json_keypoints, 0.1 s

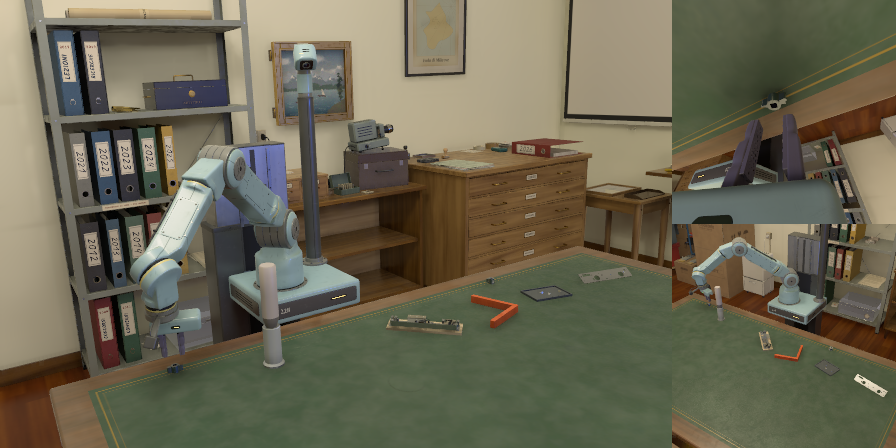R 427 -445 53, -17 5 -98, -29 -96 0, 25. Base. Camera 1633 -710 608, -84 49 -24, 51 86 -4
{"arm": {"points": [447.3, -451.8, 171.4, 433.5, -424.1, 53.4, 420.4, -466.8, 53.3]}, "base": [0.0, 0.0, 0.000]}

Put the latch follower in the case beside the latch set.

{"arm": {"points": [425.3, -445.1, 169.3, 428.7, -421.6, 49.6, 414.9, -464.1, 49.2]}, "base": [0.0, 0.2, 0.000]}
